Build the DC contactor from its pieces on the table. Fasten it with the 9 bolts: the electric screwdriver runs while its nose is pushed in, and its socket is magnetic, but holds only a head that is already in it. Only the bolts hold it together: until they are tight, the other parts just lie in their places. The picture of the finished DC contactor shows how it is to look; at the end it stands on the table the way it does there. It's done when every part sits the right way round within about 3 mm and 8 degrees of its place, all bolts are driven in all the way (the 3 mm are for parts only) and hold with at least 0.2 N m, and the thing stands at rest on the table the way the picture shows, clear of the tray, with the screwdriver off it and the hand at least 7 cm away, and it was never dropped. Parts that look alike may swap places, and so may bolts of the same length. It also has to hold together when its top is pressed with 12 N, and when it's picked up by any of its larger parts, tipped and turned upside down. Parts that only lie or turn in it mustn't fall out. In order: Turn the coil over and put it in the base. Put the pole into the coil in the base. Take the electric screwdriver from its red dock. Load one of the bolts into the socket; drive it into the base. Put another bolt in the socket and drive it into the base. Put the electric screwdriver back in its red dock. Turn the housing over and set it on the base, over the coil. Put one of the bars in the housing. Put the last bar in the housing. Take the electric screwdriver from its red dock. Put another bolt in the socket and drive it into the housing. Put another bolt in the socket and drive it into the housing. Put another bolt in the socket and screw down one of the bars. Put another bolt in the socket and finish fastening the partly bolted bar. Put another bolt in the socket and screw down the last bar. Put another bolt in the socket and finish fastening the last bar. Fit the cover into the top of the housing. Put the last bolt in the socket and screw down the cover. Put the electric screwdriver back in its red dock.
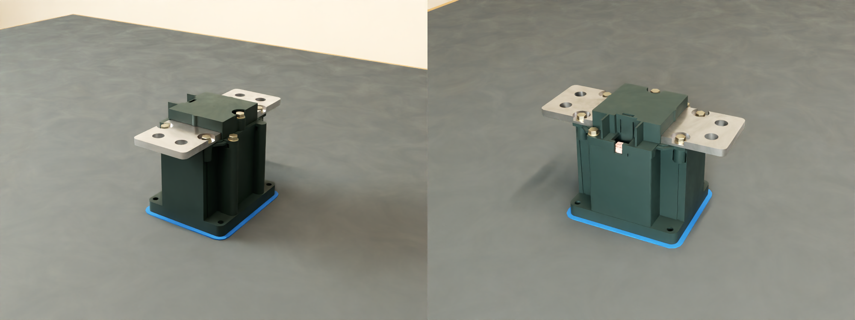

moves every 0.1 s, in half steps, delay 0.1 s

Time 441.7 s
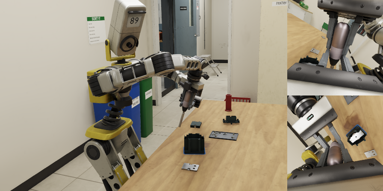C514 R549605623476595521567532433035e517543557 L547610621458508409412470538035e541583733

hold
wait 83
R500500500500500500519
hold
hold
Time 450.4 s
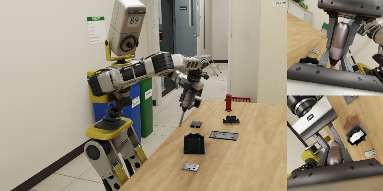C514 R549605623476595521567532433046e517543556 L547610621458508410412470538035e541583733

hold
R500496500
R503486497
R506472495
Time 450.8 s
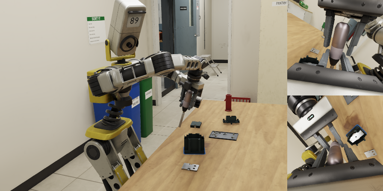C514 R549605623476595521567532433054e517543557 L547610621458508410412470538035e541584733

R510458491
R515450487 L503496503
R515446487 L507488510
R510444488 L516482523500498500500
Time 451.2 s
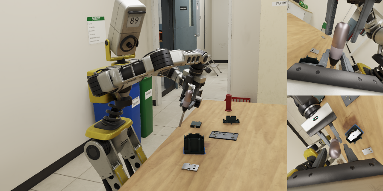C514 R552596621476595521567532433054e516540557 L547609621458508410413470538035e541583733

R508446485 L533476545499492499500
R498448477 L549476566497484497500
R476446465e473468468 L561480579499472496500
R456446451 L568484584499464493500
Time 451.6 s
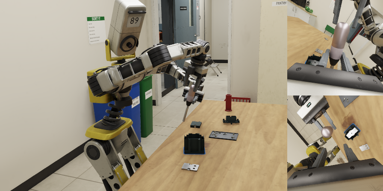C514 R552584617476595521567532433054e514536556 L556605632466508406409472530035e537576738

R439450442 L570486585498460491500
R431454439 L570488585498458491500e454436521
R428456436e438474429 L571490587499458493500
R428456436 L572490588499458493500
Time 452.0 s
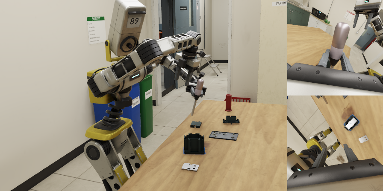C514 R539574604477595521567532433054e504529543 L571602651496509400403477502035e527560744

R426460437 L571490590500458492500
R430466442 L569492591500458492500
R440472449 L569492594500458492500
R455478460 L571492592500458492500
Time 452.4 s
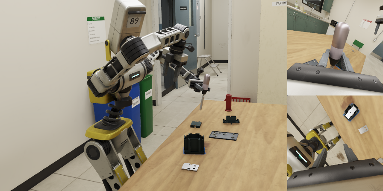C514 R525565591477595521567532433054e490526529 L586600671527508404406483472035e519551746

R470484473 L571492592502458493500
R482490484 L569494594502458493500
L569494597502456493500
L571494595500458492500
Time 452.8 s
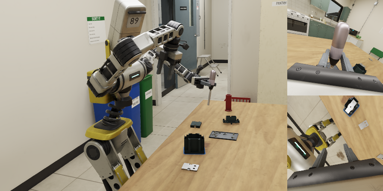C514 R519562586476595521567532433054e483526524 L600599691556507417418489444035e515549746

L571496595502458493500
L569496594502458493500
L568494595502456493500
R499500499 L566496596503456494500
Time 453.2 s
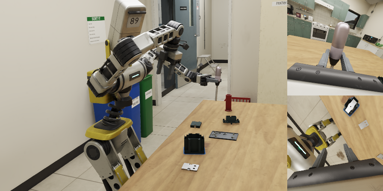C514 R519562586476595521567532433054e483526523 L615598712579504439439493421035e514551747

L565496598503458494500
L565496598503458494500
L565496601503456494500
L563498599504458496500
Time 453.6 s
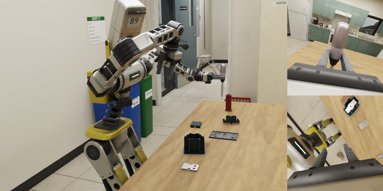C514 R519562586476595521567532433054e483526523 L629597734594502466466497406035e516556747

L562498595504464496500
L557498586502472496500
L548498570500482497500
L536504551501492499500
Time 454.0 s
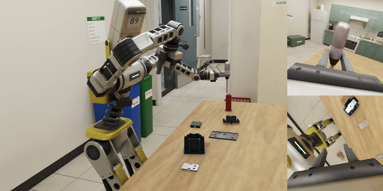C514 R519562586476595521567532433054e483526523 L641597753599500490490500401035e523562745

L521516529
L509536513
L503556503
L501568499
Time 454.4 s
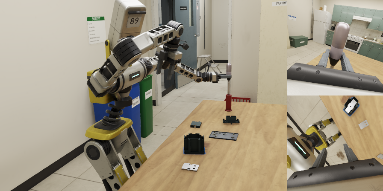C514 R519562586476595521567532433054e483526523 L645603759600499491491501400035e530567743

L500572497500498500500
L499562499
L499544499
L500524500
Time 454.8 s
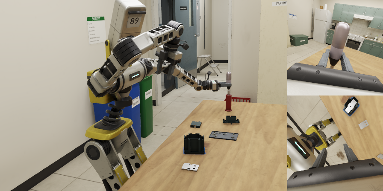C514 R519562586476595521567532433054e483526523 L645617759600499492492501400035e536575739

L500510500
hold
hold
hold
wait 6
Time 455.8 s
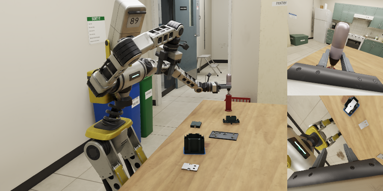C514 R519562586476595521567532433054e483526523 L645619759600500492492501400035e537578737

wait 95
L500502500
L500512500
L500522500
L500526500
L500528500
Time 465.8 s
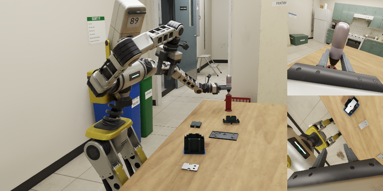C514 R519562586476595521567532433054e483526523 L645622759600499492492501400035e538580736

L501526501
L500522500
L500518500
L500514500
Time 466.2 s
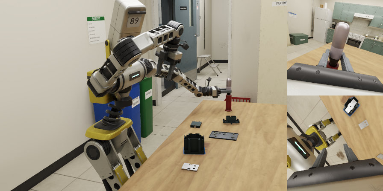C514 R519562586476595521567532433054e483526523 L645628759600500492492501400035e540586733

hold
hold
hold
hold
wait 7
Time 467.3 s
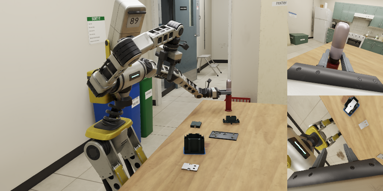C514 R519562586476595521567532433054e483526523 L645629759600499492492501400035e541588731

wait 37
L500502500500500500523
hold
hold
hold
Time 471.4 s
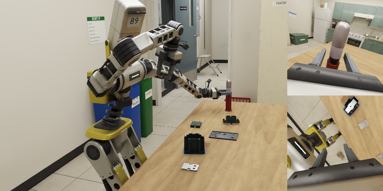C514 R519562586476595521567532433054e483526523 L645630759600499492492501400058e541588731

L494500500
L482500501
L466498504
L446498506
L434494498500506500500
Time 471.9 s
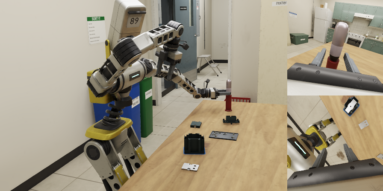C514 R519562586476595521567532433054e483526523 L641630759600500492492501400058e538585735

L431484481503516500500
L437474463507530499500
L447468448510546499500
L455468438513556502517
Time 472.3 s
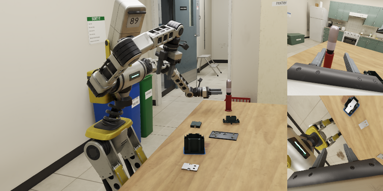C514 R519562586476595521567532433054e483526523 L627626756598500482482503402058e531573741

L456472434514560503500
L459472432517562504500
L464476430521562505500
L467480428522560507500
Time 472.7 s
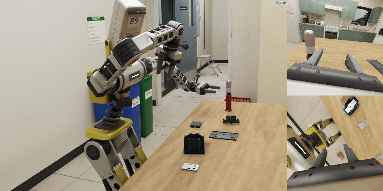C514 R519562586476595521567532433054e483526523 L618620742582505444443512418075e529568743

L471486426525558507500
L476494427529556508500
L485502427532554509500
L493510430536550510500
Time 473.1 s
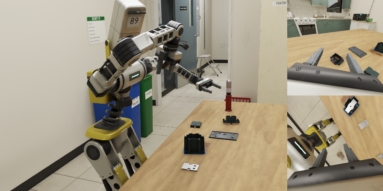C514 R519562586476595521567532433054e483526523 L612617727551522417414520452075e530567743

L503518435542546510500
L510526440545542511500e541518474
L519536447549536509500
L526542454553530508500
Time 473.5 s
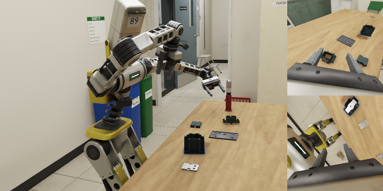C514 R519562586476595521567532433054e483526523 L613620712519549415403521491075e536571739

L529550463558524510500
L531550472559518508500
L536554478561510507500
L540556482561504504500
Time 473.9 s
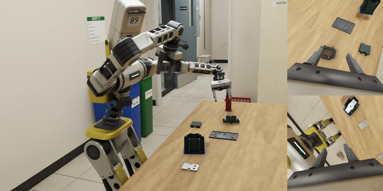C514 R519562586476595521567532433054e483526523 L619630704500580440402512516075e548574729

L540558485561500501500
L536560489552496501500
L527558491535496500500
L516550494518498499500
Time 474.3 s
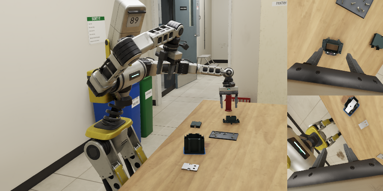C514 R519562586476595521567532433054e483526523 L627642700497598478402502520075e557576717

L506536497
L501522499
hold
L499504499
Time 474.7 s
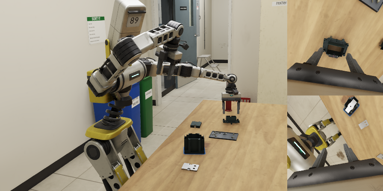C514 R519562586476595521567532433054e483526523 L629650699498599486402500519075e560579711

hold
L500500500
hold
hold
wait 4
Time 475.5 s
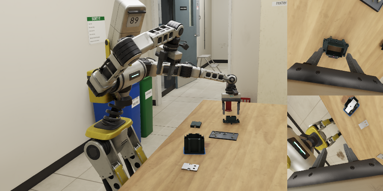C514 R519562586476595521567532433054e483526523 L629650699498599486402500519075e560579711

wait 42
L501508499
L500518497
L499524496
L499526496
L500522497
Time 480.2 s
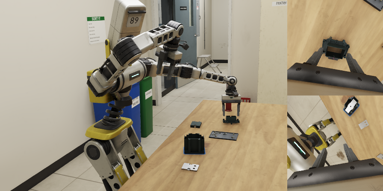C514 R519562586476595521567532433054e483526523 L629653698498599486402500519075e561580710

L500516497
L499510499
hold
hold
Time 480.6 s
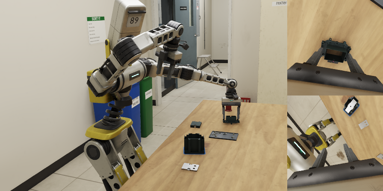C514 R519562586476595521567532433054e483526523 L629657698498599486402500519075e561582708

L500500500500500500471
hold
hold
hold
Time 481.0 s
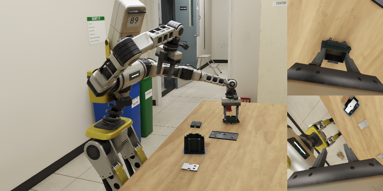C514 R519562586476595521567532433054e483526523 L629657698498599486402500519059e561582708

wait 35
L500498500
L500488500
L499474499
L485460492497498503500
L467452481492496510500
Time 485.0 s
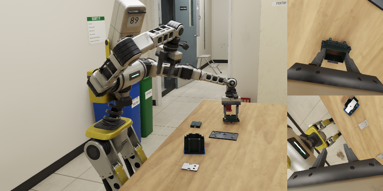C514 R519562586476595521567532433054e483526523 L629655698498599486402500519059e560581710

L446448468483490520500e484472536
L428450457474484534500
L421454453471482543500
L422458450470482547500
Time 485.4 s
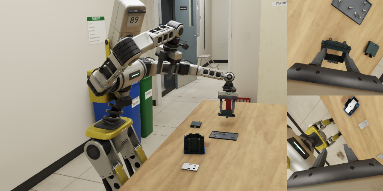C514 R519562586476595521567532433054e483525523 L618644692486596475401489513059e557576718

L425458447469482550500
L425458447471484551500
L426458446472486553500
L426458446473486554500
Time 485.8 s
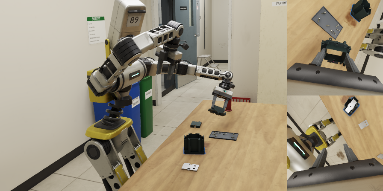C514 R519562586476595521567532433054e483525523 L602635681460578452410457506059e555577720

L429458446476488554500
L432456443476490554500
L433454442478492556500
R501502501501500499500 L436454445479494557500
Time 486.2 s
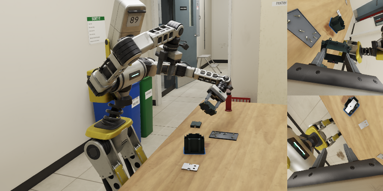C514 R519562586476595521567532433054e483525523 L587626669440548436432427509059e553579722

R506506513503500494500 L439454445479498557500
R516512526505502487537 L442454442479500557500e499514499
R530524545511508471500e494500500 L443454441480502556500
R544532560519514456500 L447454442480504556500
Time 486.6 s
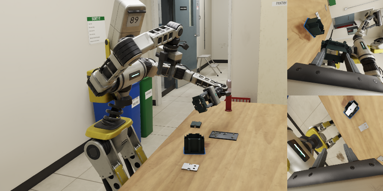C514 R520564589480595523568530433054e484526523 L573616656429510430467408521059e552583722

R548536564521516446500 L447452442480506556500
R549540566523516442500 L450454443482510554500
R551538565523516442500 L455454441482512554500
R551536562523516442500 L459454440481514553500
